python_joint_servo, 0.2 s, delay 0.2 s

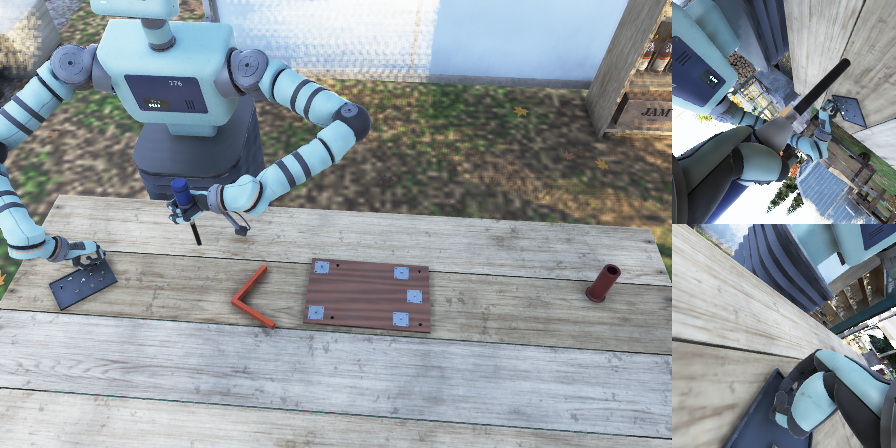R joints 60 54 -62 87 135 -87 -74, 458 -176 768, 9 7 -99, -66 75 0, 0, tips 15 33 90, 16 44 92, 6 37 57. L joints 72 77 -68 113 -20 40 -13, 487 86 1022, 62 -77 -15, 78 61 14, 0, tips 31 -55 86, 17 -29 61, 5 -28 60. Torso joints 205. Base. Camera 1201 517 1905, -63 -5 -77, -7 100 0
right.servo_j([1.040, 0.940, -1.085, 1.511, 2.355, -1.523, -1.292])
right.gripper.move(0.000)
right.move_thumb(0.015, 0.033, 0.090)
right.move_index(0.016, 0.044, 0.092)
right.move_middle(0.006, 0.037, 0.057)
left.servo_j([1.257, 1.338, -1.179, 1.974, -0.340, 0.706, -0.222])
left.gripper.move(0.000)
left.move_thumb(0.031, -0.055, 0.086)
left.move_index(0.017, -0.029, 0.061)
left.move_middle(0.005, -0.028, 0.060)
torso.move(0.205)
base.move(0.000, 0.000, 0.000)

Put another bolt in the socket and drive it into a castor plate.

right.servo_j([0.895, 1.039, -0.932, 1.691, 2.266, -1.328, -1.454])
right.move_thumb(0.016, 0.036, 0.089)
right.move_index(0.016, 0.042, 0.091)
left.servo_j([1.263, 1.339, -1.183, 1.974, -0.343, 0.706, -0.214])
left.move_thumb(0.028, -0.063, 0.080)
left.move_index(0.018, -0.036, 0.042)
left.move_middle(0.005, -0.037, 0.046)
